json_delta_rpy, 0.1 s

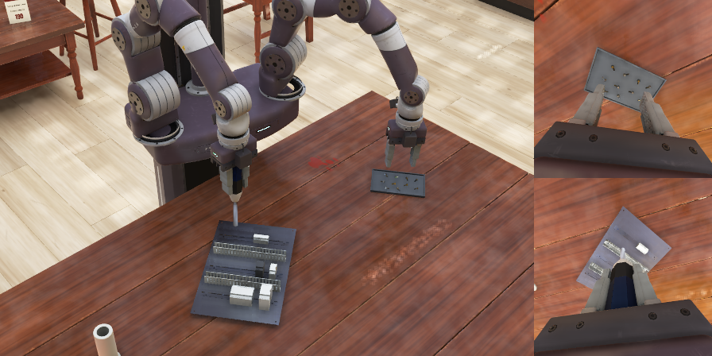R 351 -130 211, 0 0 -100, -10 100 0, 33. L 362 380 76, -1 -3 -100, 47 88 -3, 57. Base. Camera 1397 -709 1218, -65 41 -64, 53 85 1

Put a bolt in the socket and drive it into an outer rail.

{"right": {"grip": 0.00}, "left": {"position": {"x": 2.3, "y": 0.4, "z": -1.4}, "rotation": {"roll": -0.2, "pitch": -0.1, "yaw": -4.1}, "grip": 0.56}}
